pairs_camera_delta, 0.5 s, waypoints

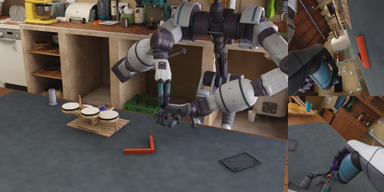R 86 13 1454, -1 93 37, -10 37 -93, 25, tips 22 36 152, 34 81 154, 10 82 154. L 80 123 1490, -44 45 -78, 88 39 -27, 0, tips 25 -50 133, 28 -64 134, 9 -55 83. Base. Camera 1547, 0 -93 -37

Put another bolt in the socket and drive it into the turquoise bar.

R: position x=-1 y=-9 z=-3 rotation rx=+0.1 ry=+0.0 rz=+0.1 grip=-15 thumb thumb_x=+2 thumb_y=+29 thumb_z=-10 index index_x=-2 index_y=-11 index_z=-3 middle middle_x=-1 middle_y=-14 middle_z=-5 | L: position x=+0 y=-1 z=+1 rotation rx=-1.5 ry=+1.2 rz=-3.0 thumb thumb_x=-1 thumb_y=-4 thumb_z=-2 index index_x=+0 index_y=+2 index_z=-1 middle middle_x=+0 middle_y=+0 middle_z=+0 | base forward=+0 left=+0 turn_left=+0.0
